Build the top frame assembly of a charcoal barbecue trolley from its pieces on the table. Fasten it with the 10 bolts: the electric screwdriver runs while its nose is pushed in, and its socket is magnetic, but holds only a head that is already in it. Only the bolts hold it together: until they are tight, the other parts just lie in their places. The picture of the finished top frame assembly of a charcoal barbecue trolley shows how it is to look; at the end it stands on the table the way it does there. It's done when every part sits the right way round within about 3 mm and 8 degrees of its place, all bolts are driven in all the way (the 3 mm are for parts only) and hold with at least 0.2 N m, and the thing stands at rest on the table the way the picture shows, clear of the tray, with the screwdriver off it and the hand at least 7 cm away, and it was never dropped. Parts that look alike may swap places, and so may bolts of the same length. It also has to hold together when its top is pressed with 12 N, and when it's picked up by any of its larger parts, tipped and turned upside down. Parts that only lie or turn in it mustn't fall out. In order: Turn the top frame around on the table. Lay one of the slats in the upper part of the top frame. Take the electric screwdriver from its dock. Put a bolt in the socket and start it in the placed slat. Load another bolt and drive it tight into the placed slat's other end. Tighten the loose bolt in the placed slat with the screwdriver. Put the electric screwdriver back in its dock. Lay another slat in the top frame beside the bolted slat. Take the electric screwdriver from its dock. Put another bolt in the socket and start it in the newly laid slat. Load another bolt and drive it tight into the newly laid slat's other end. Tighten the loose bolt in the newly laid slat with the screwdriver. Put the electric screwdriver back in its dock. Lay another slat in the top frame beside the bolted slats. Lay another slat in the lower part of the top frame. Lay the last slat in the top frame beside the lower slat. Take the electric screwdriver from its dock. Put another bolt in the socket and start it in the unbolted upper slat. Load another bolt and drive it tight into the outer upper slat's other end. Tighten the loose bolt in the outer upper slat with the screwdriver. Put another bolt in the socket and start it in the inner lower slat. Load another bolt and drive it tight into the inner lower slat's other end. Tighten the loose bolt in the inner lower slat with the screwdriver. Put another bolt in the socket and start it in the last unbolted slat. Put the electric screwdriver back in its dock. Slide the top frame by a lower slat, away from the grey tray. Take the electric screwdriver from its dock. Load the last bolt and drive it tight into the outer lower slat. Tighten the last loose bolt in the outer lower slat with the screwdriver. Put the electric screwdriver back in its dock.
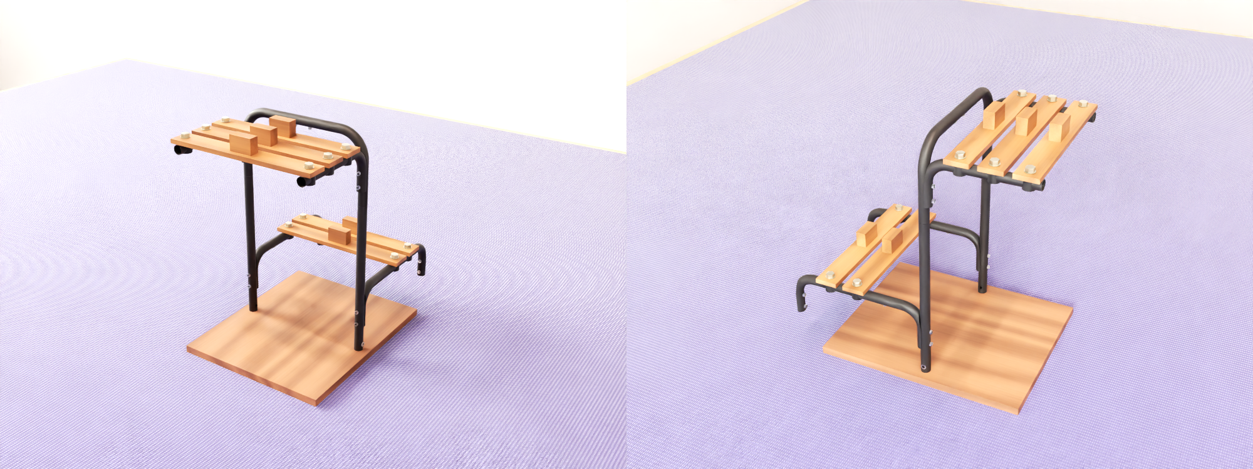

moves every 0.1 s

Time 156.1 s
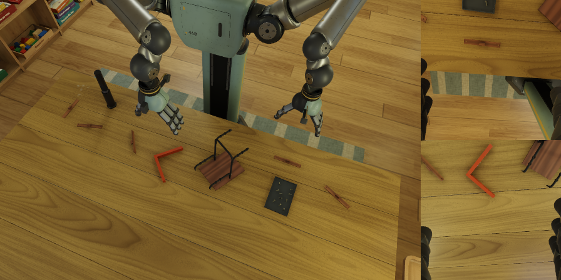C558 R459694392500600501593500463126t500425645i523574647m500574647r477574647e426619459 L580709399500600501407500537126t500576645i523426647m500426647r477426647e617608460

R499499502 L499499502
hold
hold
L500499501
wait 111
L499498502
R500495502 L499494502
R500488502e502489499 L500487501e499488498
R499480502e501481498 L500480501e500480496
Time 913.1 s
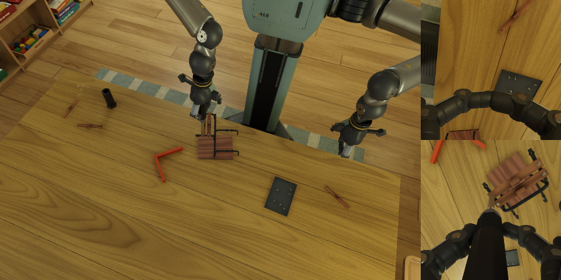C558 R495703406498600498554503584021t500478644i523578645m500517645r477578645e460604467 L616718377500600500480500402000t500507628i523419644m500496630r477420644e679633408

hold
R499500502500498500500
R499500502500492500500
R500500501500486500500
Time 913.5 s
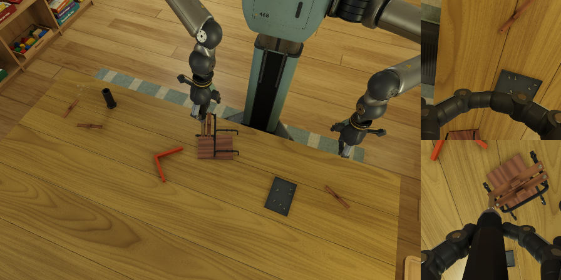C558 R495703406498600498548503588021t500478644i523578645m500517645r477578645e460604467 L616718377500600500480500402000t500507628i523419644m500496630r477420644e679633408

R500500501500483500500
R500500502500482500500
R499500502500482500500e503496500
R499500501500482499500
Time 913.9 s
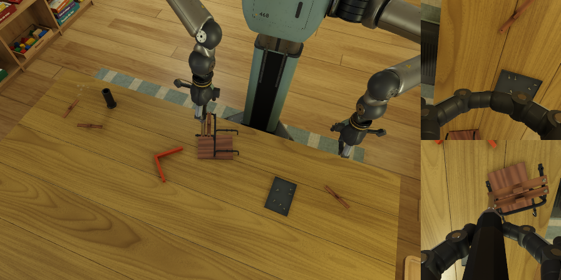C558 R495703406498600498522502597021t500478644i523578645m500517645r477578645e461603467 L616718377500600500480500402000t500507628i523419644m500496630r477420644e679633408

R499499501500483499500
R499498502500483500500
R500498501499483500500
R501498501499484500500
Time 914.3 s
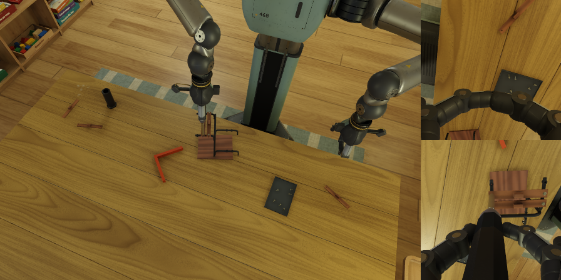C558 R495703406499600497497503600021t500478644i523578645m500517645r477578645e461602468 L616718377500600500480500402000t500507628i523419644m500496630r477420644e679633408

R500498501500491500500
R500498501500497500500
hold
hold
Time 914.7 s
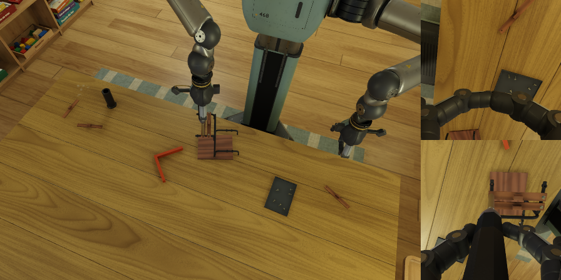C558 R495703406499600498491502600021t500478644i523578645m500517645r477578645e461601468 L616718377500600500480500402000t500507628i523419644m500496630r477420644e679633408

hold
hold
hold
hold
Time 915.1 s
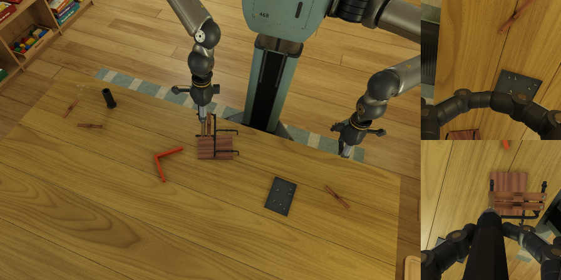C558 R495703406499600497491502600021t500478644i523578645m500517645r477578645e461601468 L616718377500600500480500402000t500507628i523419644m500496630r477420644e679633408

hold
hold
hold
hold
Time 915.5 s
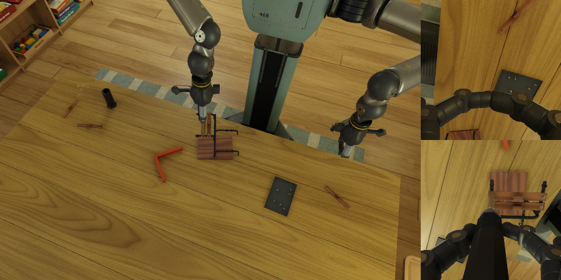C558 R495703406499600498491502600021t500478644i523578645m500517645r477578645e461601468 L616718377500600500480500402000t500507628i523419644m500496630r477420644e679633408

hold
hold
hold
hold
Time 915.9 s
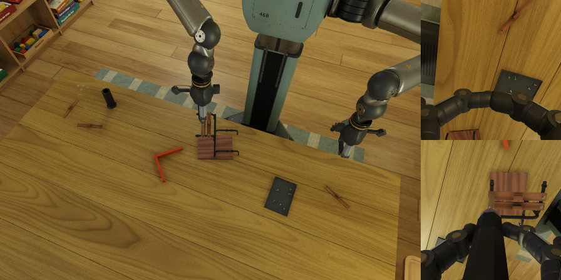C558 R495703406499600497491502600021t500478644i523578645m500517645r477578645e461601468 L616718377500600500480500402000t500507628i523419644m500496630r477420644e679633408

hold
hold
hold
hold
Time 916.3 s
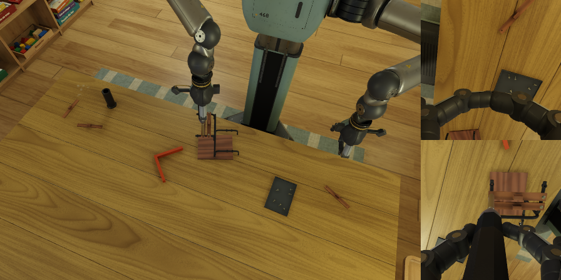C558 R495703406499600497491502600021t500478644i523578645m500517645r477578645e461601468 L616718377500600500480500402000t500507628i523419644m500496630r477420644e679633408

hold
hold
hold
hold
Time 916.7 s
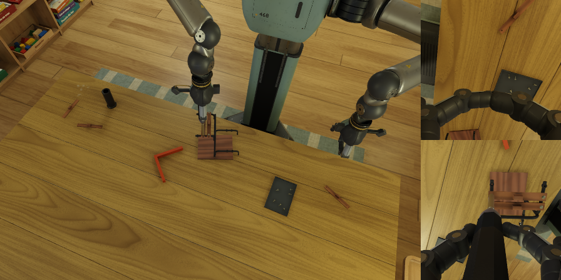C558 R495703406499600497491502600021t500478644i523578645m500517645r477578645e461601468 L616718377500600500480500402000t500507628i523419644m500496630r477420644e679633408

R499501501501500499500
R498504499502500498500
R496508499503500497500t500519492
R496511499503500497500
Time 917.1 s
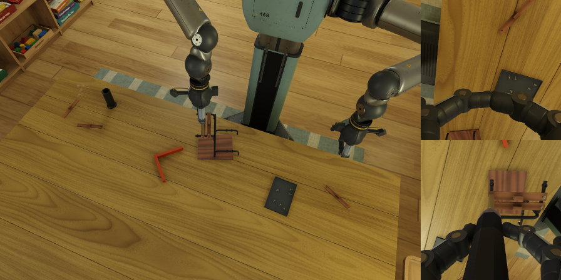C558 R494705405502600500491500600021t500478644i523578645m500517645r477578645e461603467 L616718377500600500480500402000t500507628i523419644m500496630r477420644e679633408

R496512499503500497500
R497515500504500497500
R498516501m500471486e498516491
R498516503502500498500
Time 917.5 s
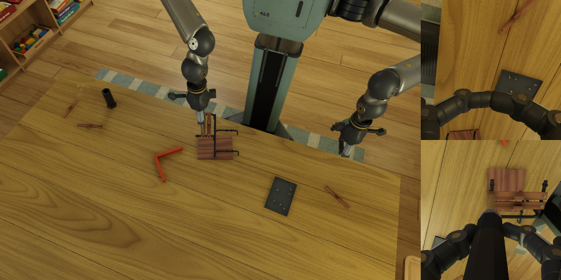C558 R494705403505600503492497600021t500479644i523578645m500518645r477578645e461605465 L616718377500600500480500402000t500507628i523419644m500496630r477420644e679633408

hold
R499516504
hold
hold
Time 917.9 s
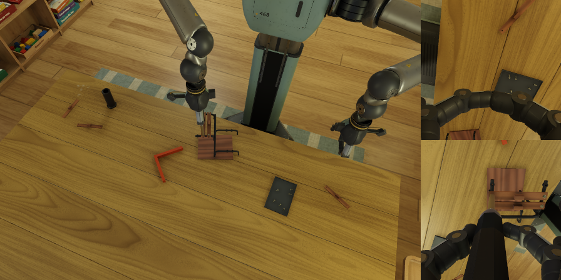C558 R493705403505600503492497600021t500479644i523578645m500518645r477578645e461606465 L616718377500600500480500402000t500507628i523419644m500496630r477420644e679633408

R499516505
R499517504
hold
hold
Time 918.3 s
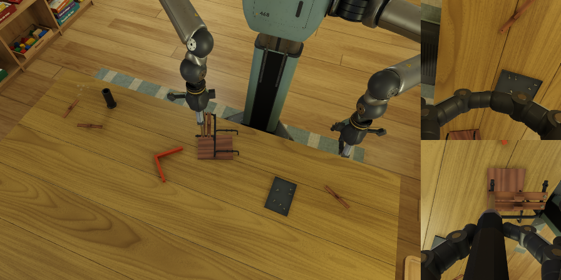C558 R493705403506600503492497600021t500479643i523578645m500518645r477578645e461606465 L616718377500600500480500402000t500507628i523419644m500496630r477420644e679633408

hold
R500516505
hold
hold
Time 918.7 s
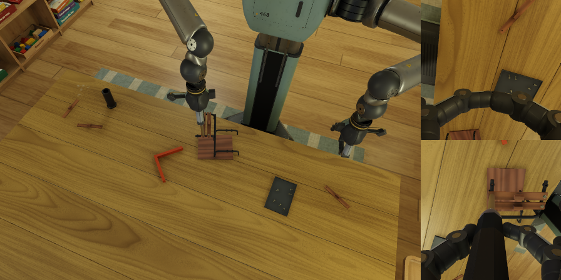C558 R493705403505600503492497600021t500479643i523578645m500518645r477578645e460606465 L616718377500600500480500402000t500507628i523419644m500496630r477420644e679633408

hold
hold
hold
hold
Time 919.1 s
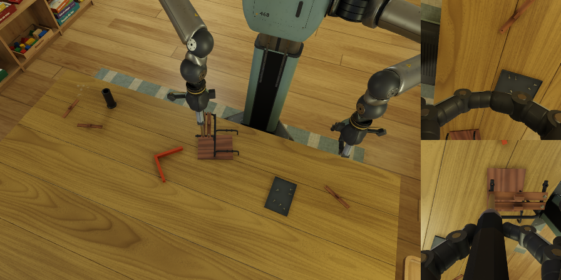C558 R493705403505600503492497600021t500479643i523578645m500518645r477578645e460606465 L616718377500600500480500402000t500507628i523419644m500496630r477420644e679633408

hold
hold
hold
hold
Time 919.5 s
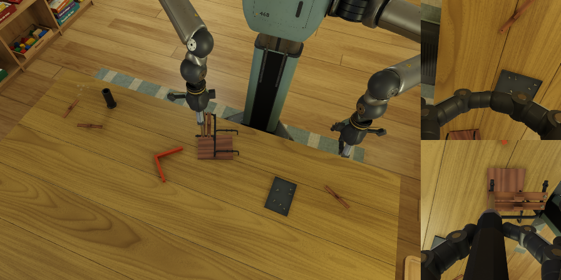C558 R493706404506600503491497600021t500479643i523578645m500518645r477578645e460606465 L616718377500600500480500402000t500507628i523419644m500496630r477420644e679633408

hold
hold
hold
hold
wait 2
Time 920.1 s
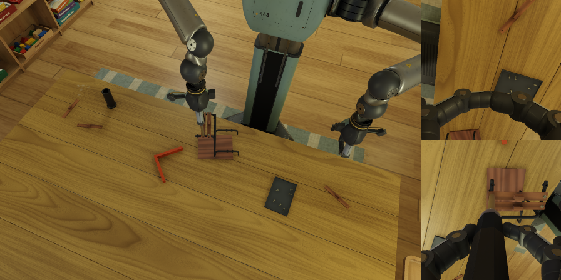C558 R493706404506600503492497600021t500479643i523578645m500518645r477578645e460606465 L616718377500600500480500402000t500507628i523419644m500496630r477420644e679633408

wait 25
R499513504
R499509503
R498504502
R498499502
R500495503500500501500
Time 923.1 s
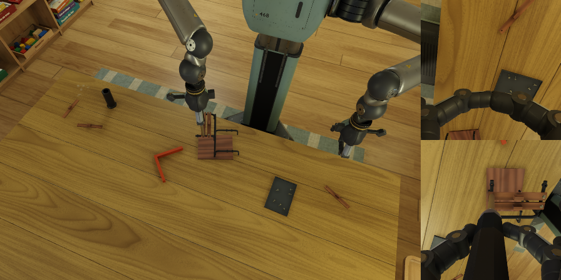C558 R493705403506600504491496600021t500479644i523578645m500518645r477578645e460606466 L616718377500600500480500402000t500507628i523419644m500496630r477420644e679633408

R506496506497500505500
R511499509494500509500
R513499510493500511500t500520492
R513499509494500511500
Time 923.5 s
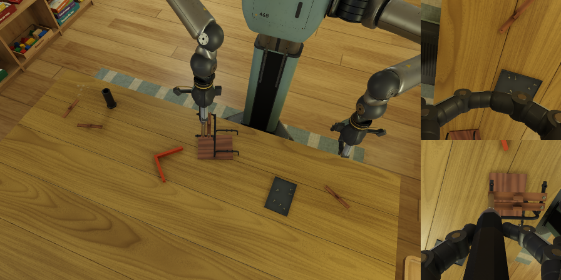C558 R497704406495600497492502600022t500478644i523578645m500517645r477578645e462603466 L616718377500600500480500402000t500507628i523419644m500496630r477420644e679633408

R512500508494499510500
R512501509494499510500
R512502510494500510500
R513503510494500511500
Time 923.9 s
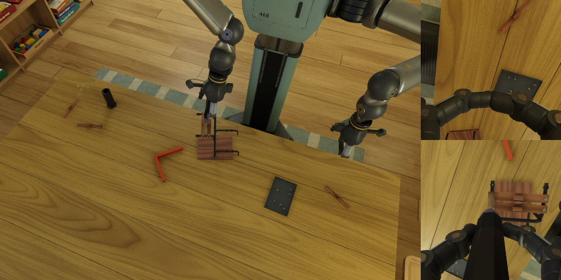C558 R502705409480597488490510599022t500478644i523578645m500517645r477578645e469600462 L616718377500600500480500402000t500507628i523419644m500496630r477420644e679633408

R512504510494500511500
R512504510494500510500
R512505509494500510500
R510505508494500509500e535494485
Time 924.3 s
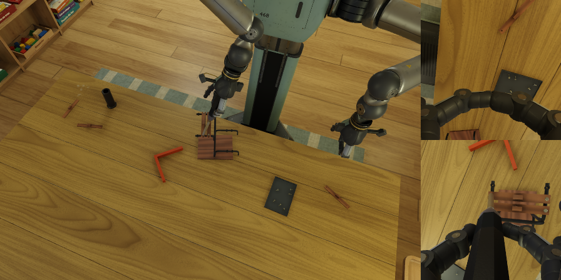C558 R507707412465591479488518598022t500478644i523578645m500517645r477578645e480598456 L616718377500600500480500402000t500507628i523419644m500496630r477420644e679633408

R506502506497500505500e526491493
R502498504
R500494503e504495503
R500491503
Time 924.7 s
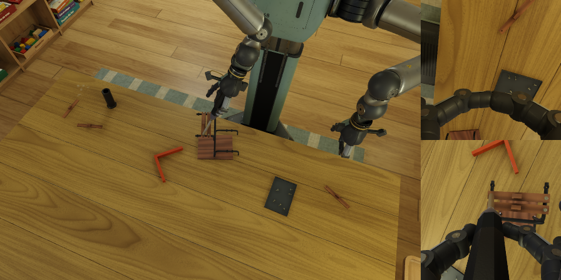C558 R509706413461589477487520597022t500478644i523578645m500518645r477578645e487594455 L616718377500600500480500402000t500507628i523419644m500496630r477420644e679633408

R501488502
R501487502
R501488502
R500492502
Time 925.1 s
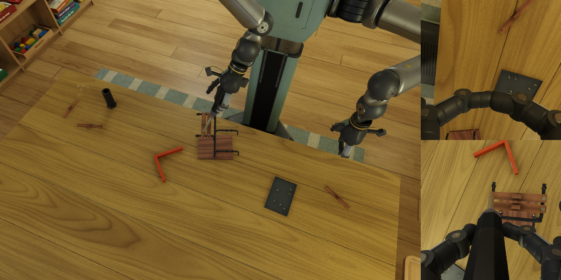C558 R509702414461589477487520597022t500478644i523578645m500518645r477578645e487591457 L616718377500600500479500402000t500507628i523419644m500496630r477420644e679633408

R499496501
R499498501
hold
hold
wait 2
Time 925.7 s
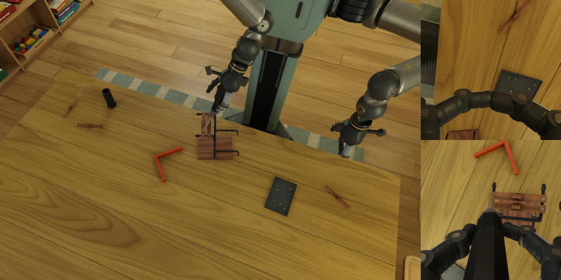C558 R509701414461589477487520597022t500478644i523578645m500518645r477578645e487591458 L616718377500600500480500402000t500507628i523419644m500496630r477420644e679633408

hold
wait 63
R499498502
R496494503
R492489506501500499500m500471486
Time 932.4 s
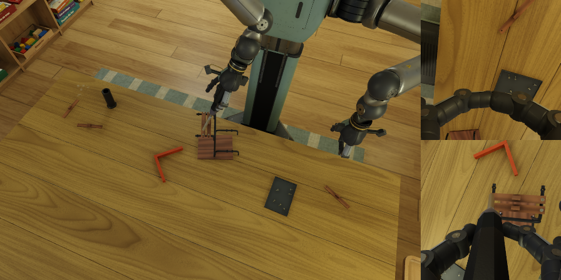C558 R508700414461589477487519597022t500478644i523578645m500518645r477578645e486591458 L616718377500600500480500402000t500507628i523419644m500496630r477420644e679633408

R484483511502500497500
R477481516502500495500
R470484520503500493500e461494536
R465490524504500493500
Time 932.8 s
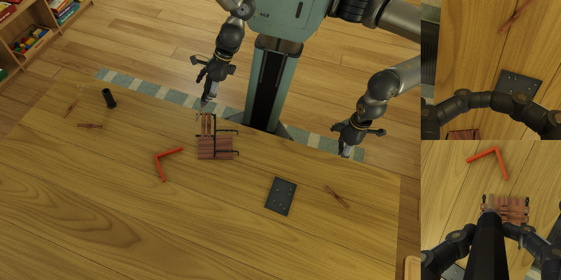C558 R497693421469593481488516598022t500478644i523578645m500518645r477578645e473587470 L616718377500600500480500402000t500507628i523419644m500496630r477420644e679633408

R463501526504500492500
R462511527504500492500
R462516526504500493500
R462519526504500493500e463524537
